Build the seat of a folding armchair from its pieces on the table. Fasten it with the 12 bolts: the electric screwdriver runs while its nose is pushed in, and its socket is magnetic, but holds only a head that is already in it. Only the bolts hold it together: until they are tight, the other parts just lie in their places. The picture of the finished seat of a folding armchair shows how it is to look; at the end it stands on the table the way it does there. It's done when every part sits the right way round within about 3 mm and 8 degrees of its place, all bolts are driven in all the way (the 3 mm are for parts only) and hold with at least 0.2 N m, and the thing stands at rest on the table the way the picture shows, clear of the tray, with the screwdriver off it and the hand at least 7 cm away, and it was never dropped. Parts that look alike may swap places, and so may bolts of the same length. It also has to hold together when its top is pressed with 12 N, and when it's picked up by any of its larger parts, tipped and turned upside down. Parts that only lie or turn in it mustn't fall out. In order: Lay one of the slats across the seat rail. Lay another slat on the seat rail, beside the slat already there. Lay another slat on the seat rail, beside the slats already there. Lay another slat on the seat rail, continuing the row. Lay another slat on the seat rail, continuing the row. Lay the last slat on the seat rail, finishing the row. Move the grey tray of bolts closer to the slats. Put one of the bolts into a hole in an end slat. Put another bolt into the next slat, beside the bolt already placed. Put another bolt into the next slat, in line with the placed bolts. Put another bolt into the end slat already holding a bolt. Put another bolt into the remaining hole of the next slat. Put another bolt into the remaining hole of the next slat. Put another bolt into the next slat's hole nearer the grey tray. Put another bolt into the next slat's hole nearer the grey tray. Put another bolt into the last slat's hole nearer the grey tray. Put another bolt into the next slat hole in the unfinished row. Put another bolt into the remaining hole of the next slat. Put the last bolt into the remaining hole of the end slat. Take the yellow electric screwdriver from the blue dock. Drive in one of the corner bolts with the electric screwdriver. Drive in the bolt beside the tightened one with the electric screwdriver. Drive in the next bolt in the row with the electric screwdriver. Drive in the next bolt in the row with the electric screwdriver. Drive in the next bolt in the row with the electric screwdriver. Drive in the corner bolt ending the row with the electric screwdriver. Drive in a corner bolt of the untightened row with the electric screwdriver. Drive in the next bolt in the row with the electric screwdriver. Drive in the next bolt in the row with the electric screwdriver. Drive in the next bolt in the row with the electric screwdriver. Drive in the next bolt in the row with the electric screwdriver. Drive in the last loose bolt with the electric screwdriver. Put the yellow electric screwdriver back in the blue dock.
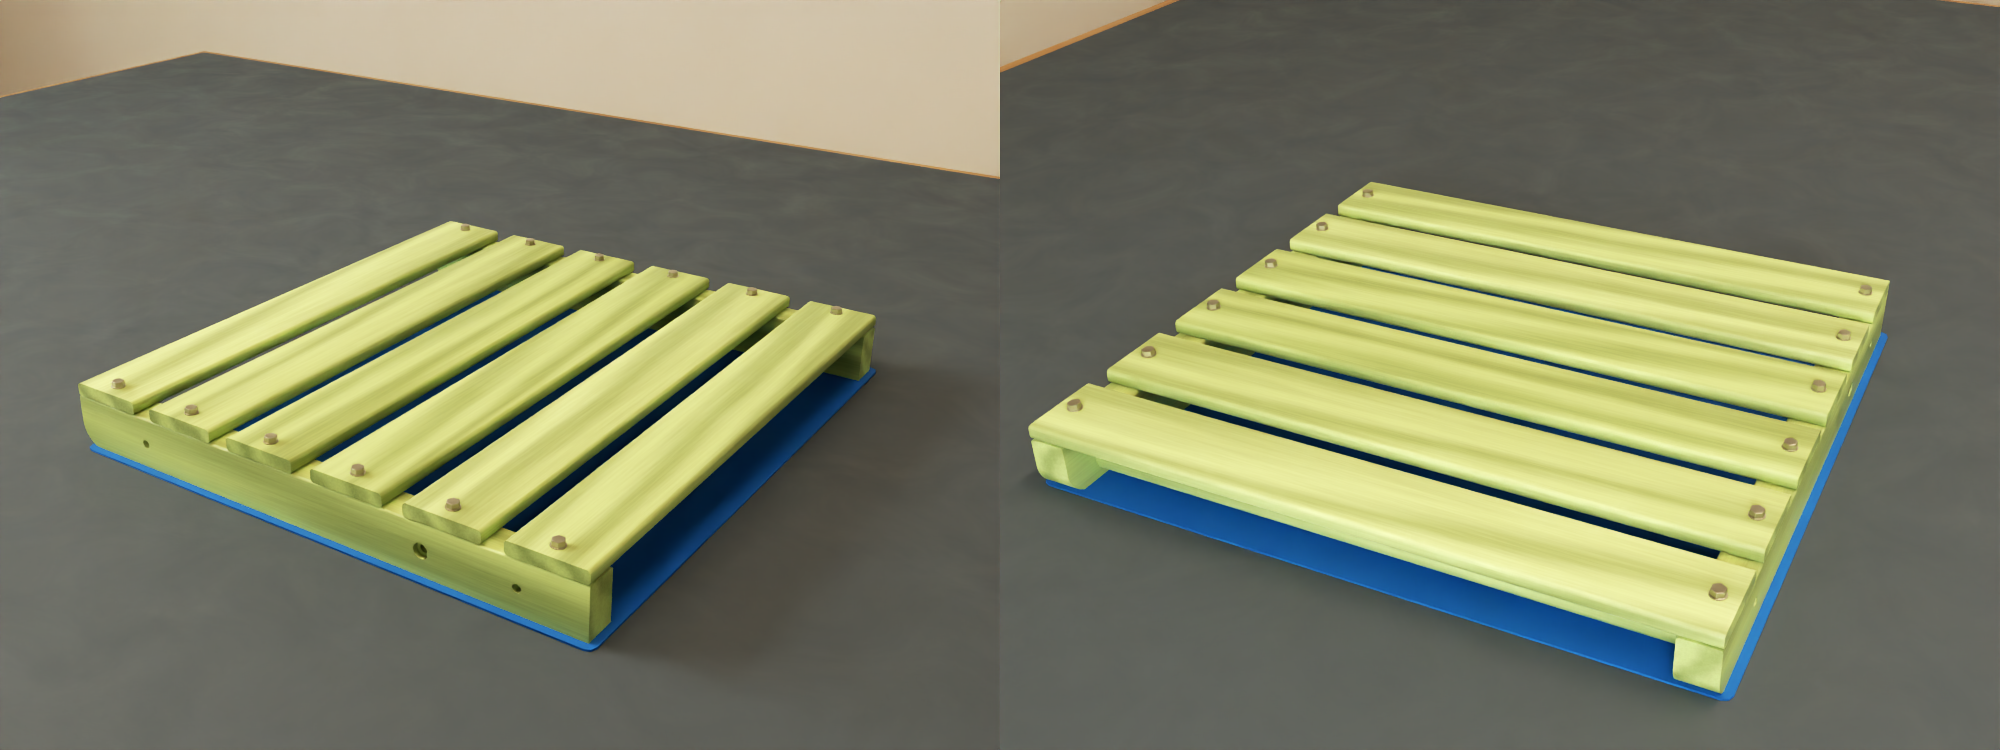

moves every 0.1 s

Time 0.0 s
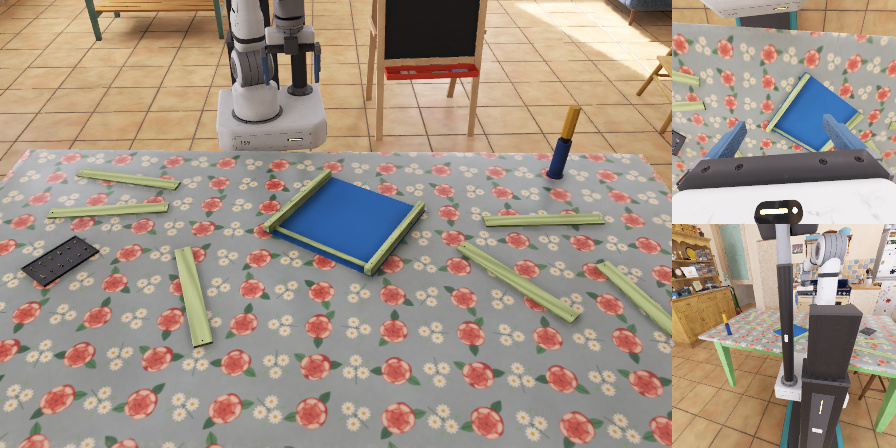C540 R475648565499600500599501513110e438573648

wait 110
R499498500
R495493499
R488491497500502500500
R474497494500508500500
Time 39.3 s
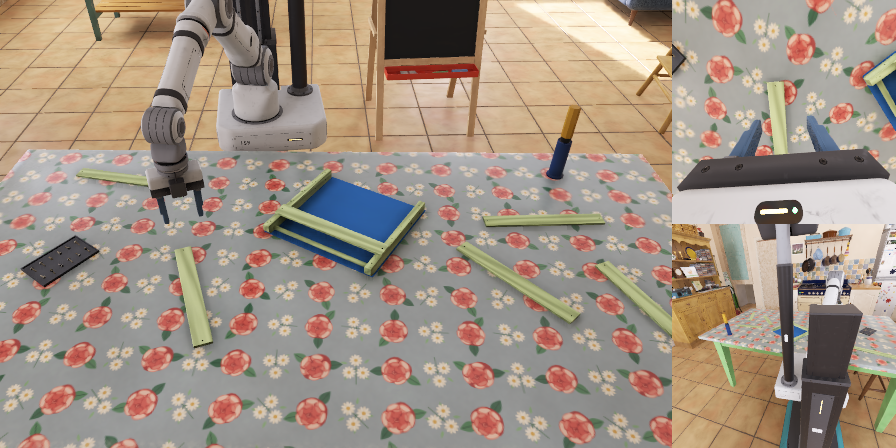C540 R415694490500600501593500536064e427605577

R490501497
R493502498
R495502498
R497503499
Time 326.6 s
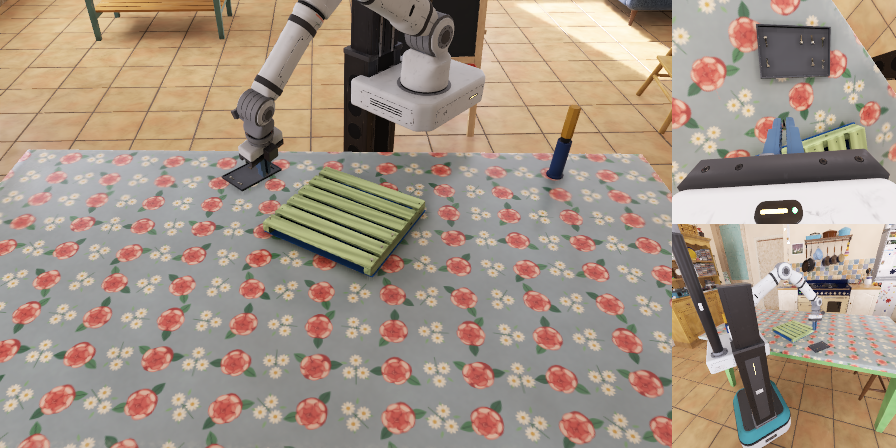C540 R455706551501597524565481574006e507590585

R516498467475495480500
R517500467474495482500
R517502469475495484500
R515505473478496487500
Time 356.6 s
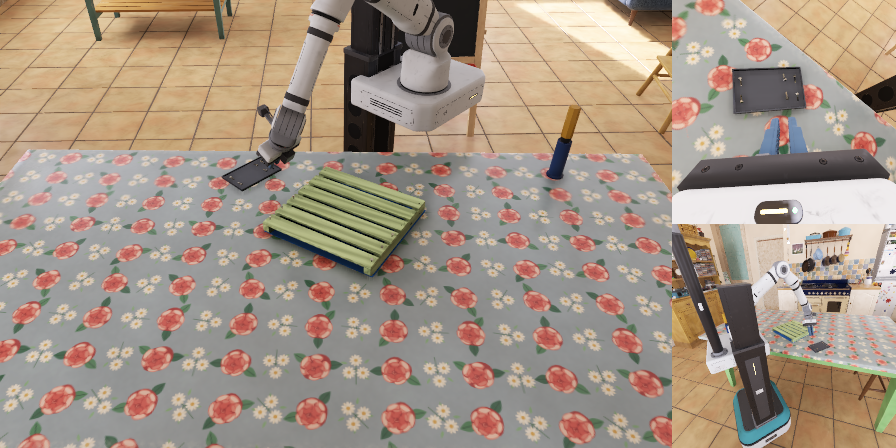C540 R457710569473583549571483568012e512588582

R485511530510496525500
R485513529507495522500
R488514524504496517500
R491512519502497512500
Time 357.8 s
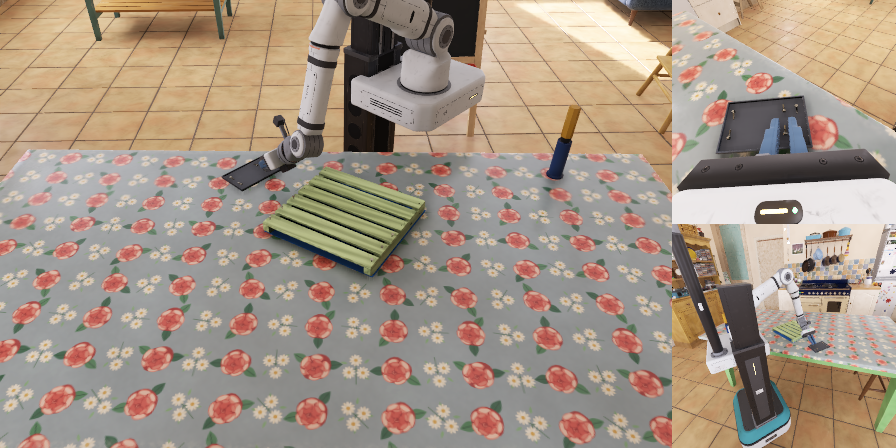C540 R449720584443561554569501572012e507598578

R500501501501500499500
hold
R501500500
hold
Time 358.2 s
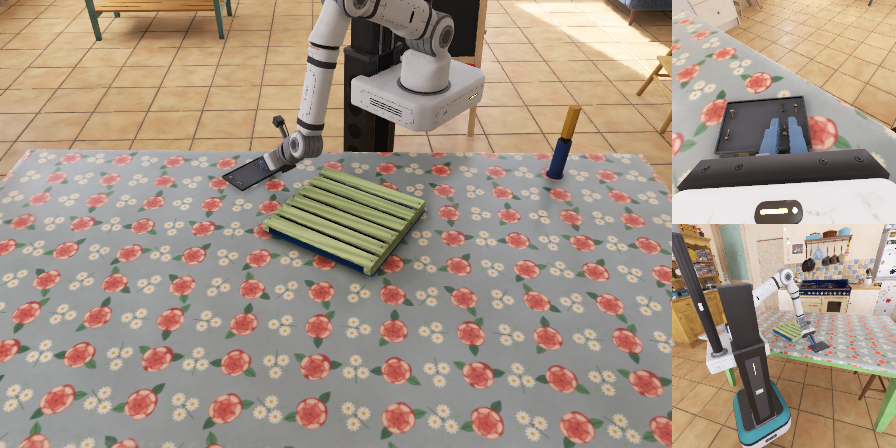C540 R449720585443561555569500572012e507598578

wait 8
R500501500
R501503499
R501505499
R501506500
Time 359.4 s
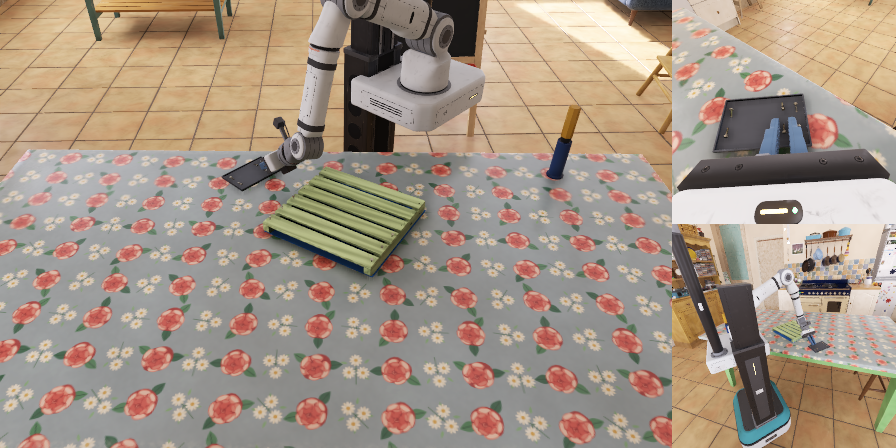C540 R449722584443561555569500572012e507599577

R500505501
R500504501
R500503500
R500502500
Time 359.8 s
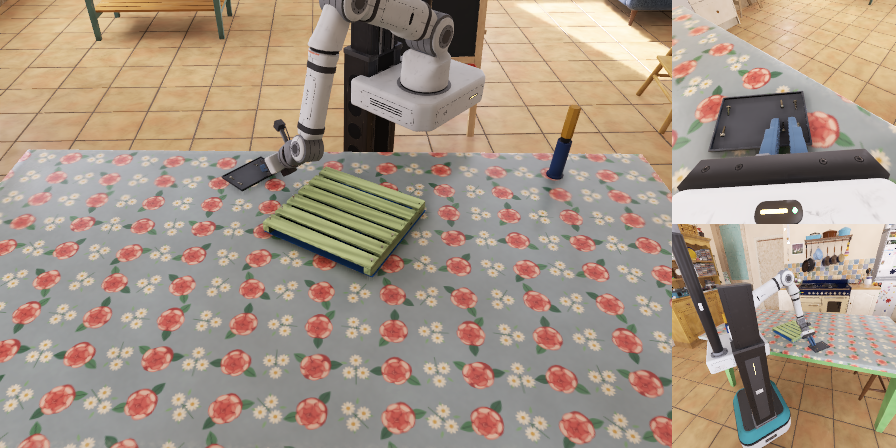C540 R449724585443561555569500572012e507601577

R500502500
R500502500
R500503500
R500503499
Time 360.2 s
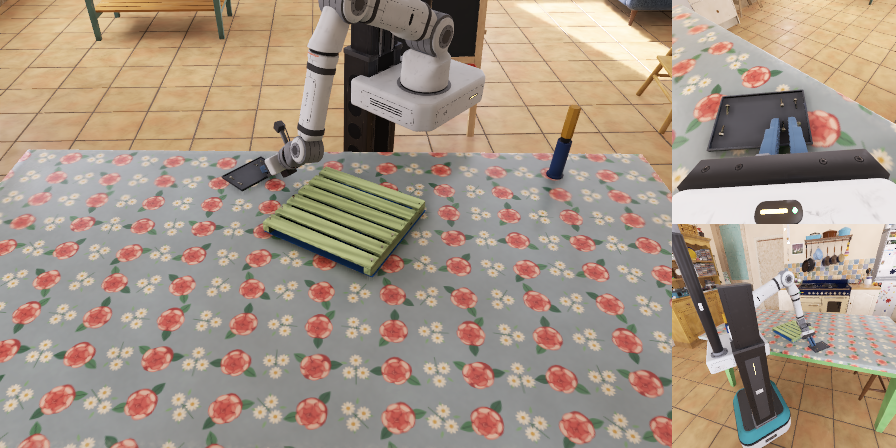C540 R449724585443561555569500572012e506602576

R500500500
hold
hold
hold
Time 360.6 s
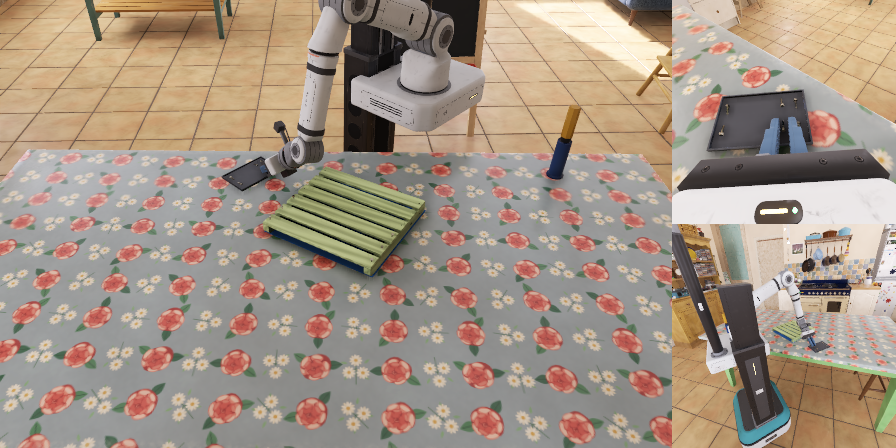C540 R449724585443561555569500572012e506602576

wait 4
R500500499500499500488
hold
R500500500500500500500
hold
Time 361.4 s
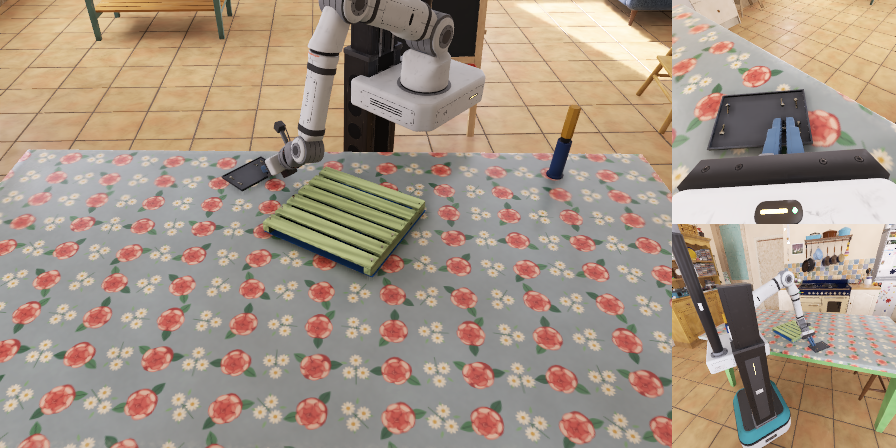C540 R449724585443561555569500572006e506602576

hold
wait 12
R500499500
R500494500
R501487499500501499500
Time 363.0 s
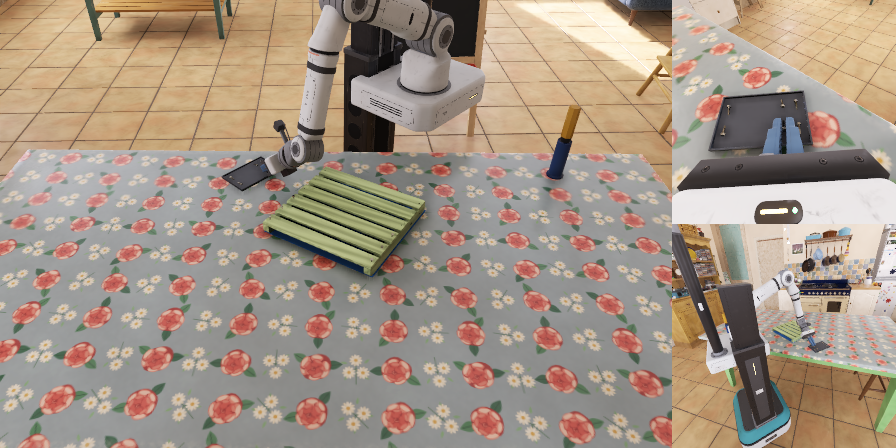C540 R449724585443561555569500572006e507601577

R503479497499503494500
R506475493498505489500
R510475487496506483500
R515478482493506478500
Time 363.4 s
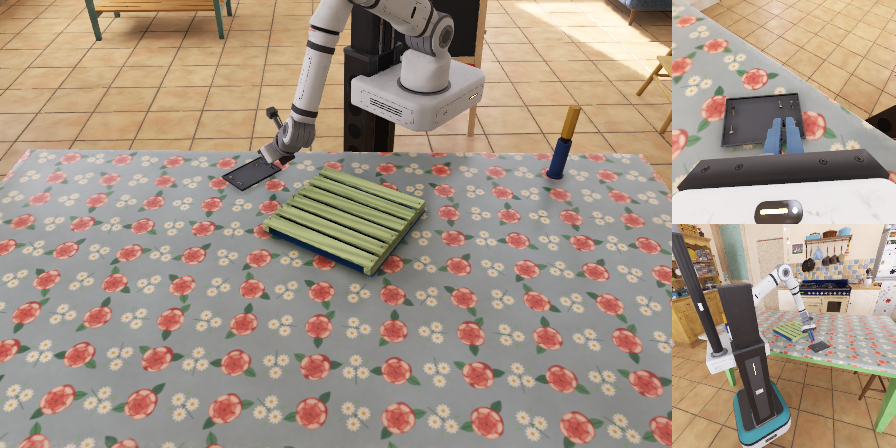C540 R452713581458572556573490568006e509592581

R518482478490505475500
R519485478487503474500
R519488477483501474500
R519491477480499475500
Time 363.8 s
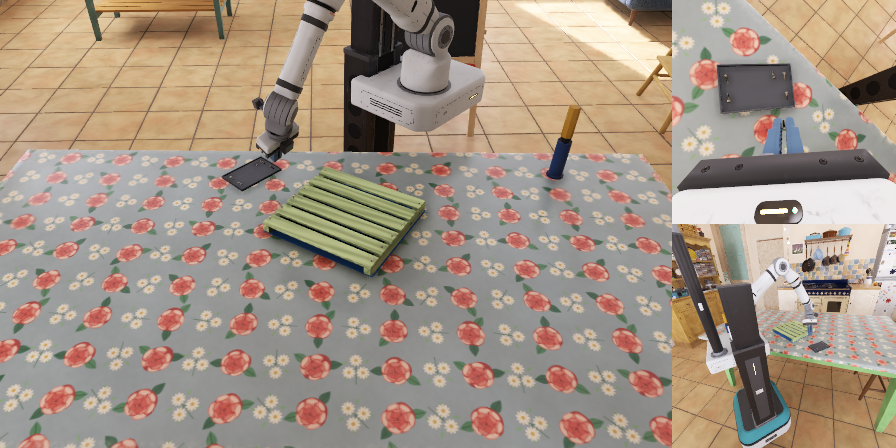C540 R460708572489590541569477569006e511584587

R520493476478498476500
R521495477477497477500
R521497476475497480500
R521498476473497482500
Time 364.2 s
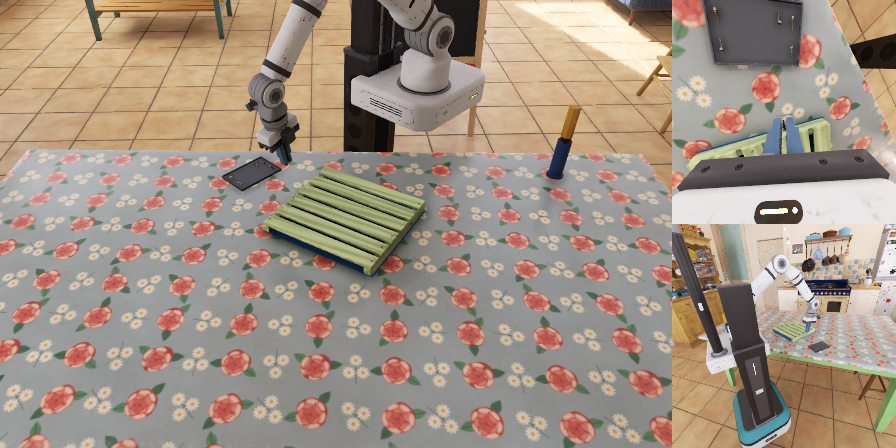C540 R469706563516598511559481578006e509580594

R522500476473496484500
R521502476474496487500
R518506478479497491500
R515508483484499494500
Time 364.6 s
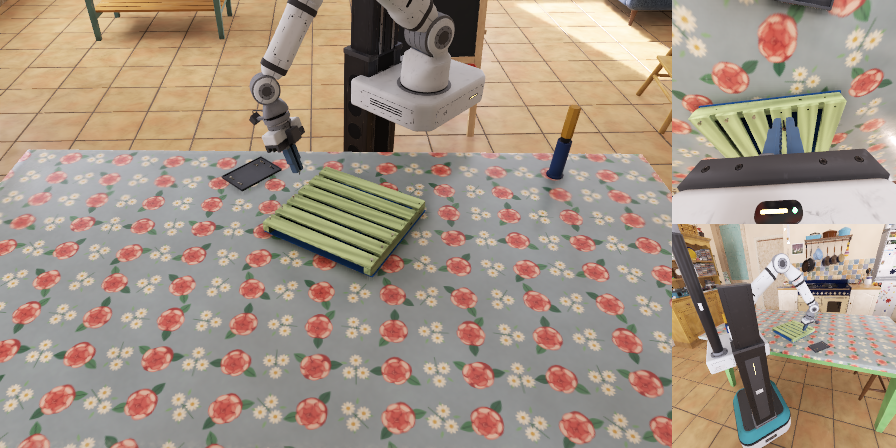C540 R477707554533593482553498585006e506580598

R510510489490499496500
R506510494495499497500
R503508497
R502506499
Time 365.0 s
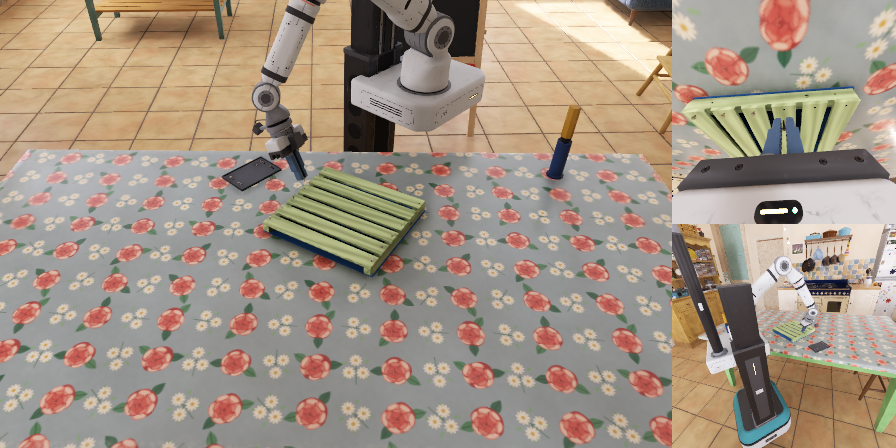C540 R479711552536590476552502585006e504583597

R501504500501500499500
R501504500
R500503500
R500502500
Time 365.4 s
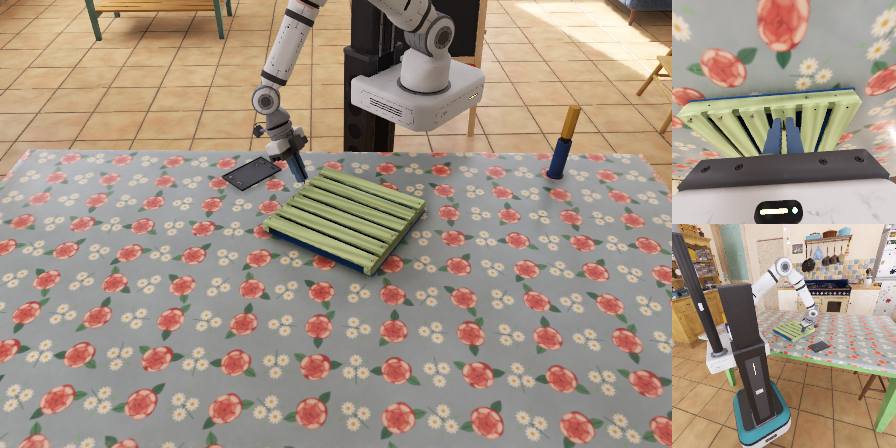C540 R479712552537590477552500585006e503584596

hold
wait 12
R500502501
R500504501
R500506501
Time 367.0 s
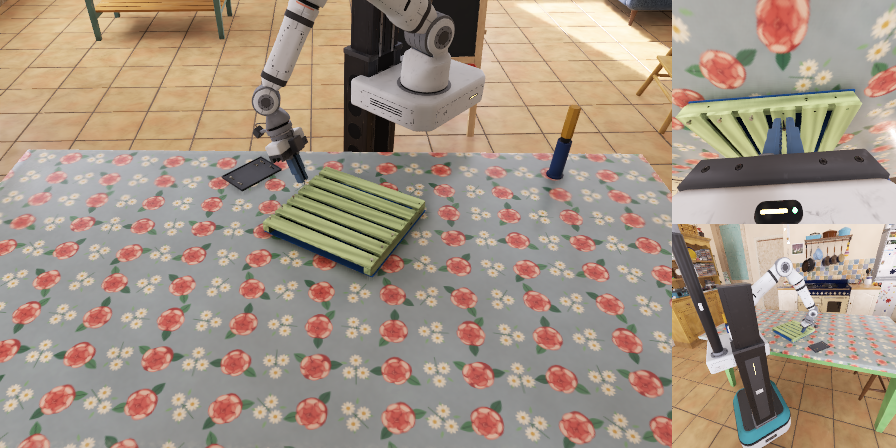C540 R479713552537590477552500585006e503585596

R500507501
R500505501
R500503500
R500502500
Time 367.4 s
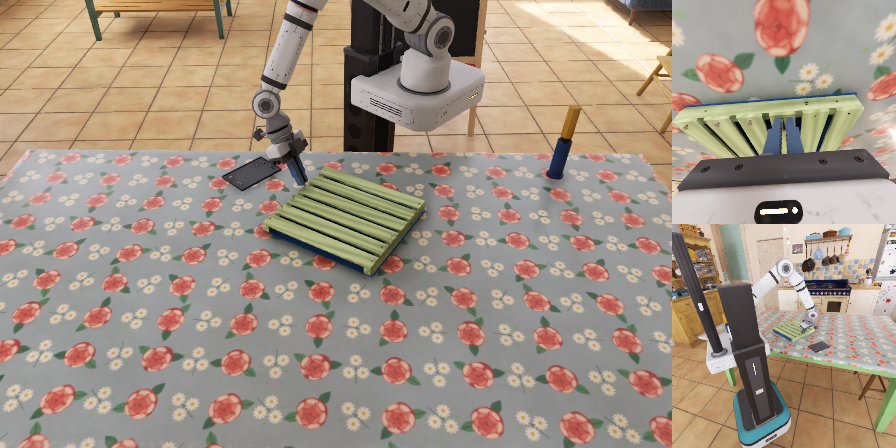C540 R479715552537590477552500585006e502586596

R500502500
R499502500
R499503500
hold
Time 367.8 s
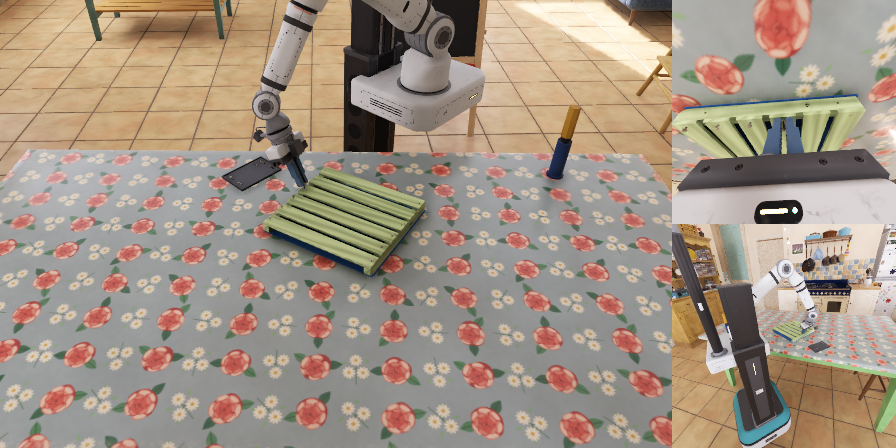C540 R479716552537590477552500585006e501587595

R500500500
hold
hold
hold
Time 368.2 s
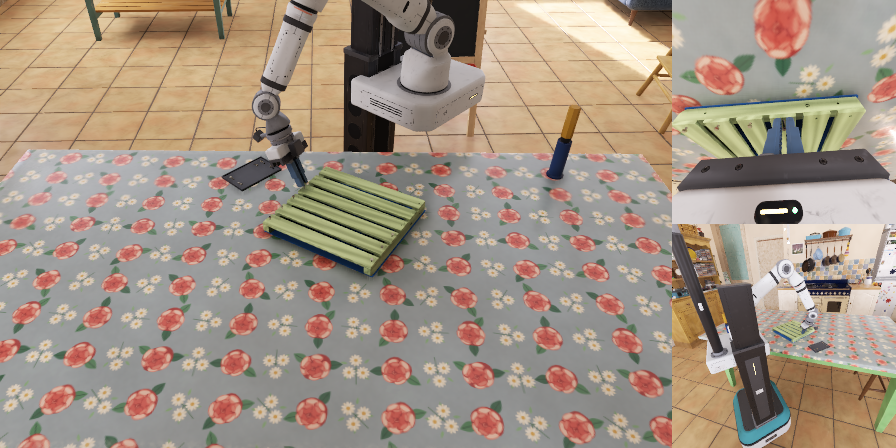C540 R479716552537590477552500585006e501587595

hold
hold
hold
hold
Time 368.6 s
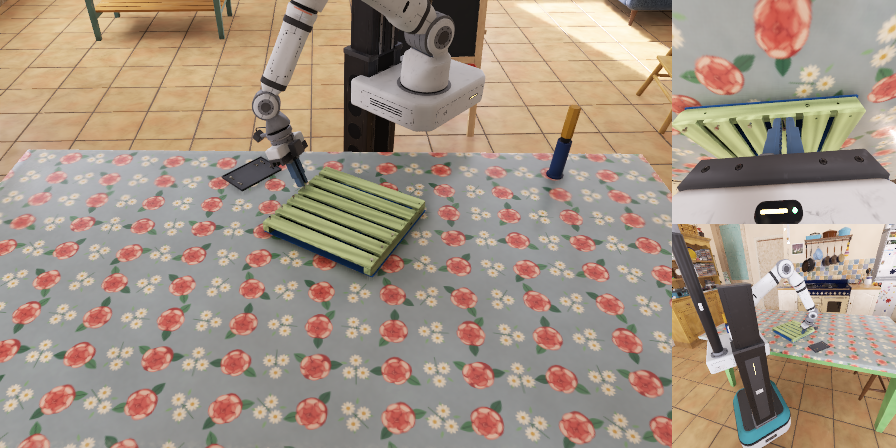C540 R479716552537590477552500585006e501587595

R500501501
hold
R499501501
R499501500
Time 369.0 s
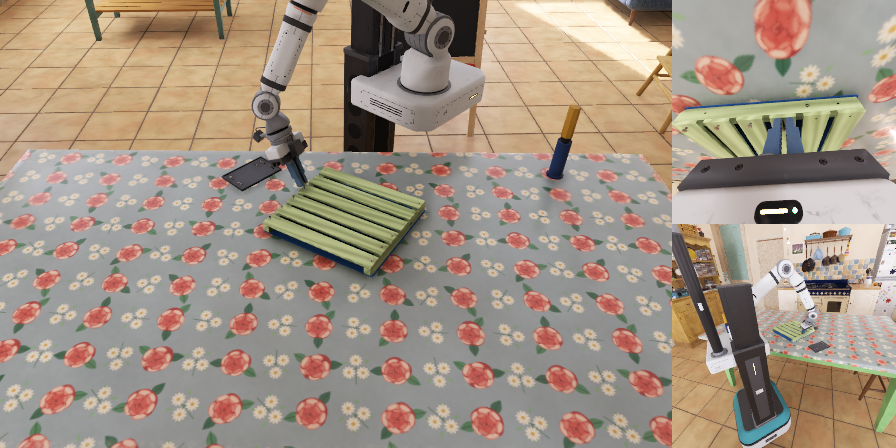C540 R479716552537590477552501585006e501587596

R499501499501500500500
R501501498
R502501499
hold
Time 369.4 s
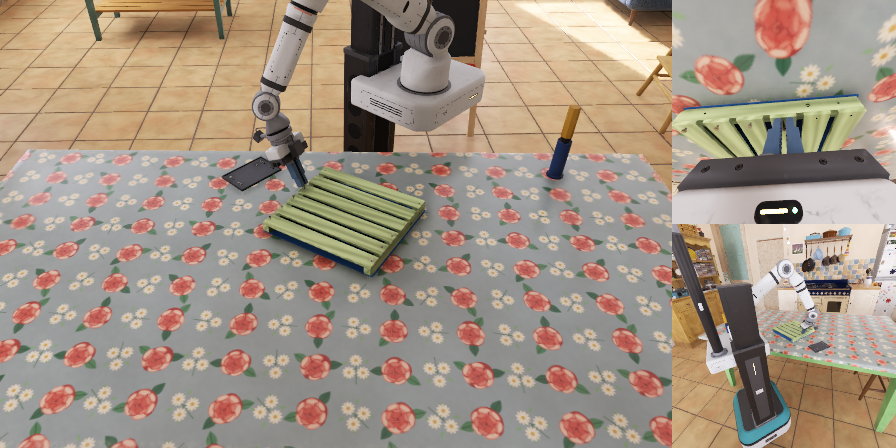C540 R479716552537590477552500585006e501587595

R501501501
hold
R499501501
R499501500
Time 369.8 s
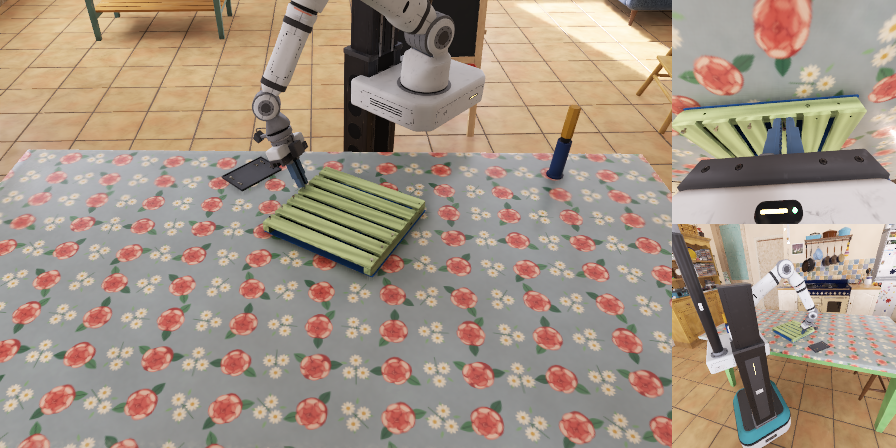C540 R479717552537590477552500585006e501587595

hold
hold
hold
hold
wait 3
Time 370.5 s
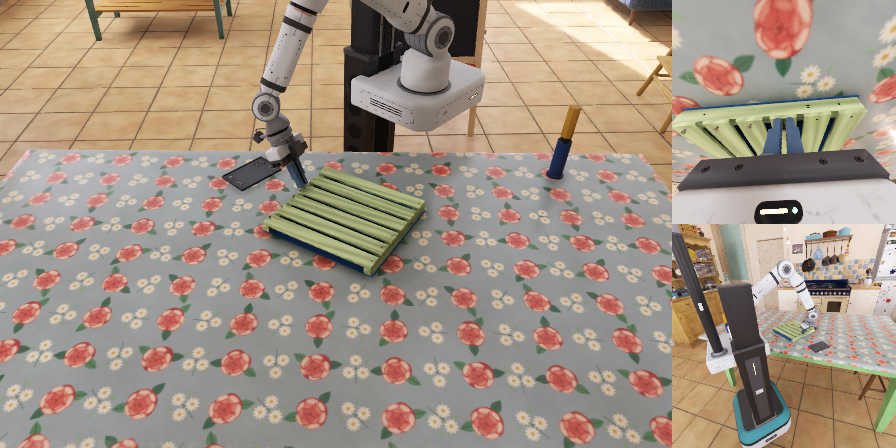C540 R479717552537590477552500585006e501588595

hold
hold
hold
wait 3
R500501500
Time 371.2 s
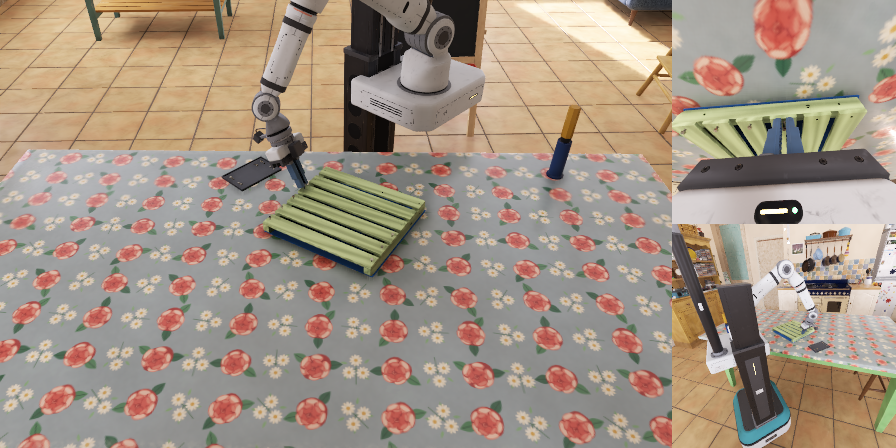C540 R479717552537590477552500585006e501588595

R500502500500500500514
R500502500500500500506
hold
hold
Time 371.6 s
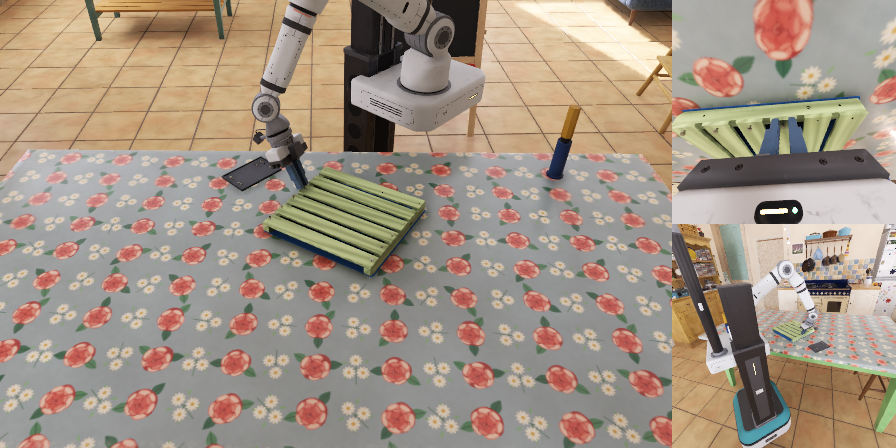C540 R479718552537590477552500585012e501588595

R500498500
R500493500
R500487501501500501500
R498482504504500503500
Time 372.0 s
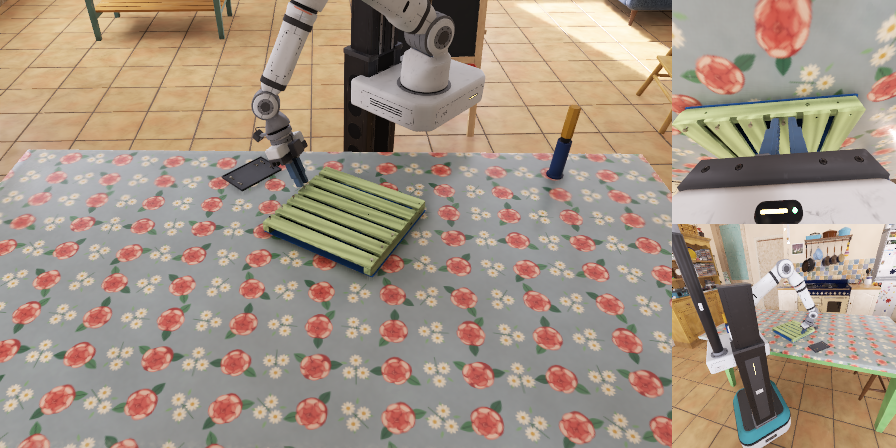C540 R479715552537590478552500585012e502586596

R493480509509499505500
R486484517517499509500
R479490524523500512500
R476496526526501516500
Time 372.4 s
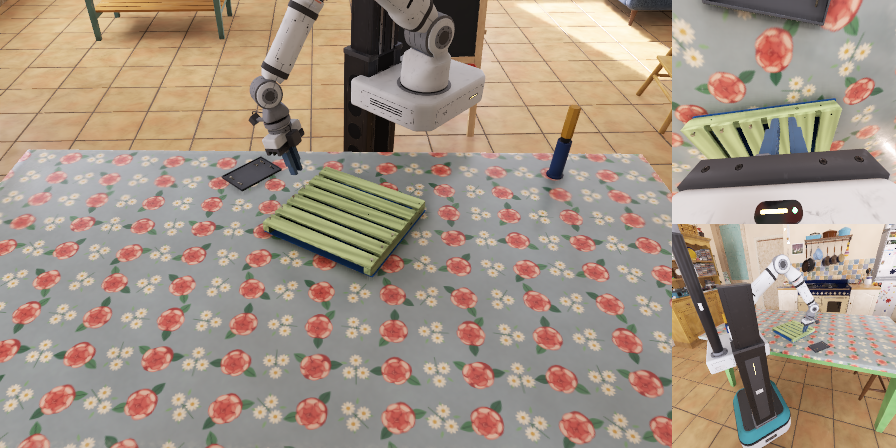C540 R474709558526597497552489584012e507581596

R475500526526501518500
R477502525525501520500
R479503525523501521500
R479503524521500523500
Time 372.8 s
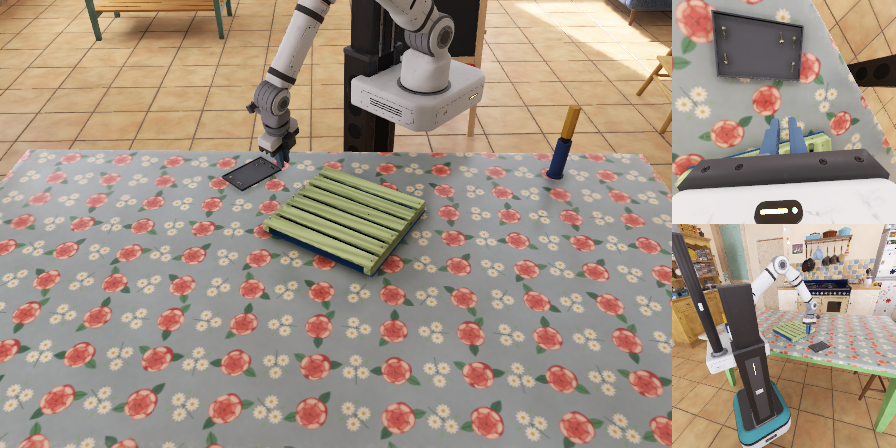C540 R464709568500596529559477577012e510582591

R479504524520498524500
R479506524517497525500
R479507525514497525500
R478507525510496525500
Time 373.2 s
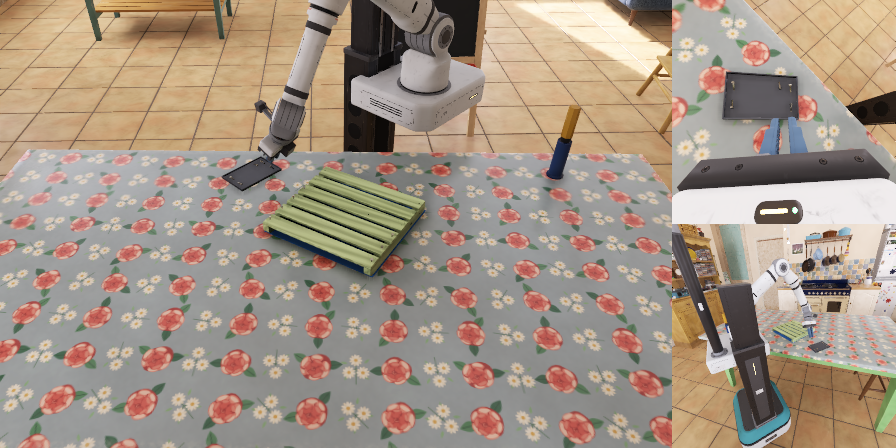C540 R455710578469582549564481574012e511586585

R477508525508495524500
R477510524504495521500
R479511522501495518500
R483511519499496513500
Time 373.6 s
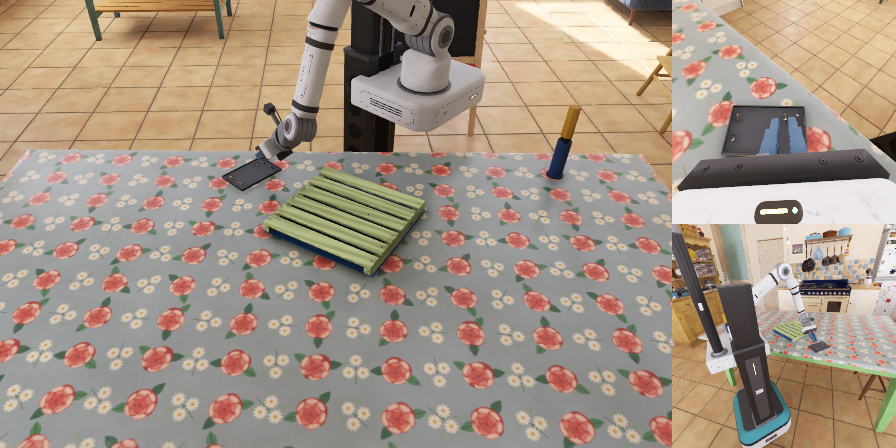C540 R447713586446567551564493577012e508591584

R488511515499497509500
R492509511499498505500
R495508507
R497506503500500501500
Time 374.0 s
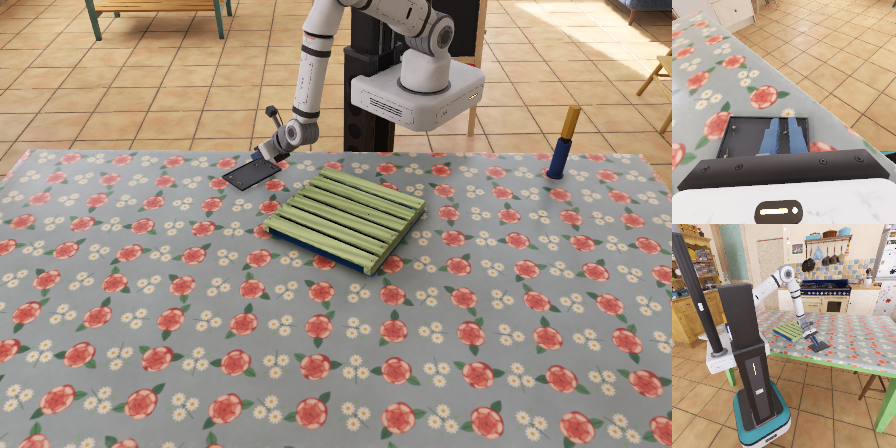C540 R442718591437562547561502579012e504594584

R498506502
R499505501500501500500
R500504500
R501502500501500499500
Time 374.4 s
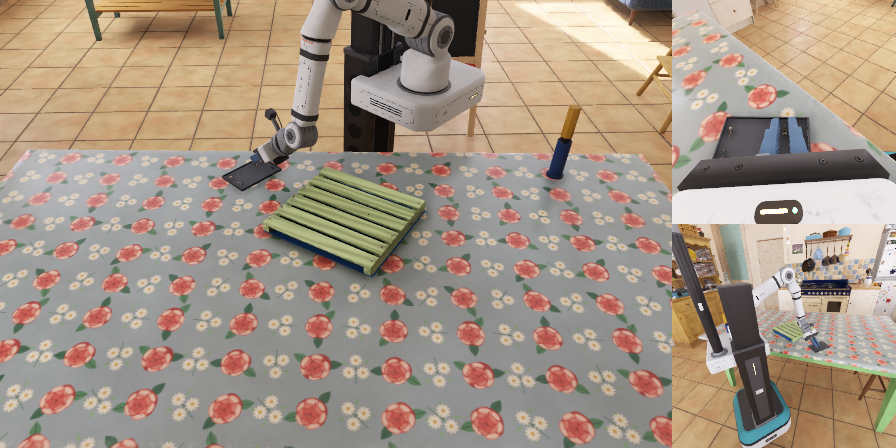C540 R441720592437561548562502579012e503596584

R501502500501500499500
hold
hold
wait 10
R500501500
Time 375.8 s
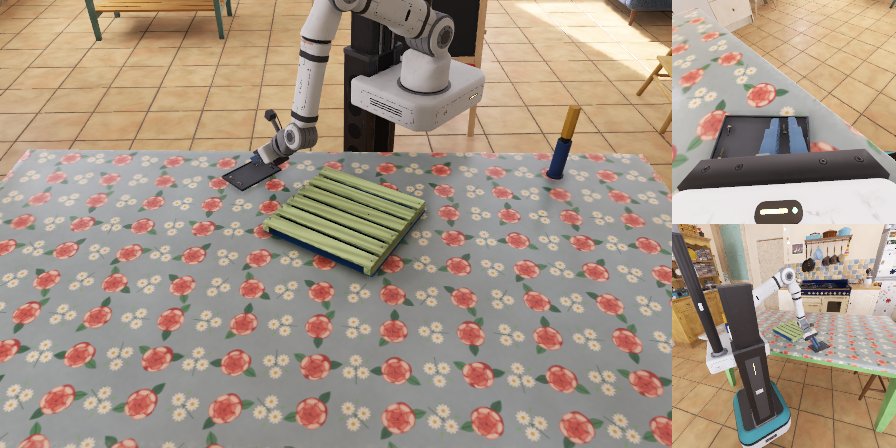C540 R442721592438561548562501579012e503597584

R500504500
R499506499
R499507499
R500505500
